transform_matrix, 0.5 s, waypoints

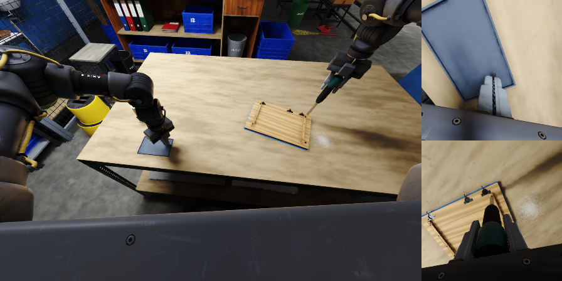R 606 -531 203, 1 0 -100, -62 -78 0, 36. L 482 189 24, 0 0 -100, 71 -70 0, 2. Base. Camera 121 -4 582, 54 -3 -84, -5 -100 0
right matrix: 0.782 -0.624 0.006 0.606 -0.624 -0.782 -0.001 -0.531 0.005 -0.003 -1.000 0.203; gripper: 0.036
left matrix: 0.700 0.714 -0.002 0.482 0.714 -0.700 -0.002 0.189 -0.003 0.001 -1.000 0.024; gripper: 0.002
base: 0.000 0.000 0.000

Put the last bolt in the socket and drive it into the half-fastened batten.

right matrix: 0.782 -0.624 0.007 0.606 -0.624 -0.782 -0.001 -0.531 0.006 -0.003 -1.000 0.204; gripper: 0.001
left matrix: 0.968 0.238 0.080 0.490 0.250 -0.937 -0.242 0.161 0.017 0.254 -0.967 0.053; gripper: 0.000
base: 0.000 0.000 -0.001
